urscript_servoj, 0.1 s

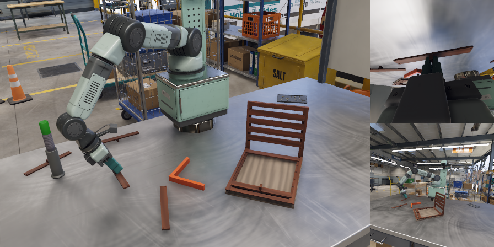R joints 57 68 -14 76 26 68 7, 242 -438 55, -2 50 -86, -100 -2 0, 7. Camera 1164 -625 656, -80 40 -44, 47 88 -6
servoj([0.9898, 1.1944, -0.2399, 1.3224, 0.4579, 1.1878, 0.1199])
rq_move(236)

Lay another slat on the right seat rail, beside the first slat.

servoj([0.9968, 1.1912, -0.2411, 1.3289, 0.4619, 1.1850, 0.1211])
rq_move(243)
